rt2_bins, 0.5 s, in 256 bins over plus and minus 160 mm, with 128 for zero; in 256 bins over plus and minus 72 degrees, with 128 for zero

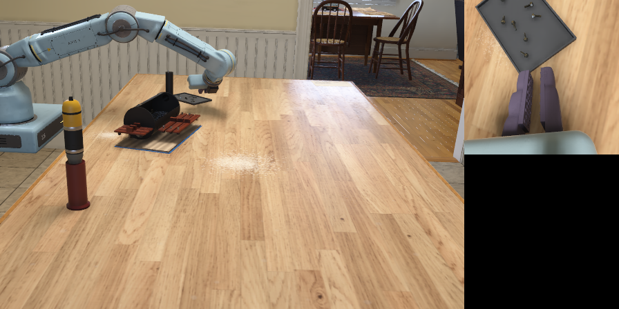R 678 209 58, -32 71 -63, 91 41 1, 10. Base. Camera 844 -1648 488, -3 94 -34, 100 4 3

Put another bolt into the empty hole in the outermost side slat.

0 110 147 118 136 132 144 220 128 128 128
